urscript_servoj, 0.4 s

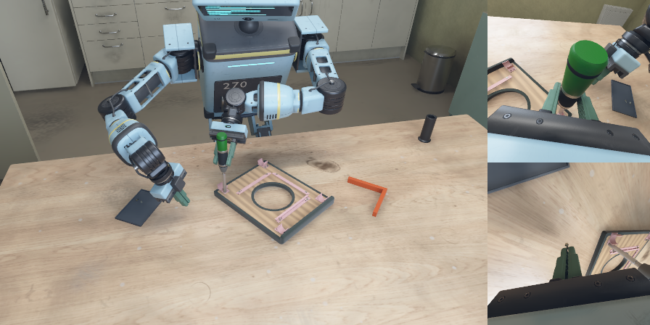R joints 99 46 -66 75 97 -89 -27, 582 -290 67, -9 39 -92, -78 54 31, 2. L joints 113 -1 -92 101 -154 80 -97, 522 -161 158, 76 -35 -55, -42 -91 -1, 31. Torso joints 354. Base. Camera 1480 -264 876, -79 14 -60, 18 98 -1
servoj([1.7353, 0.8079, -1.1511, 1.3057, 1.6852, -1.5548, -0.4781]) # right
rq_move(251) # right
servoj([1.9755, -0.0163, -1.6092, 1.7709, -2.6847, 1.3901, -1.6855]) # left
rq_move(183) # left
set_torso([0.354])
set_base([0.000, 0.000, 0.0000])

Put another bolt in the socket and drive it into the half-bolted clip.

servoj([1.7239, 0.7163, -1.1299, 1.2300, 1.7576, -1.5218, 0.1430]) # right
rq_move(255) # right
servoj([1.9767, -0.0157, -1.6077, 1.7720, -2.6804, 1.3898, -1.6856]) # left
rq_move(255) # left
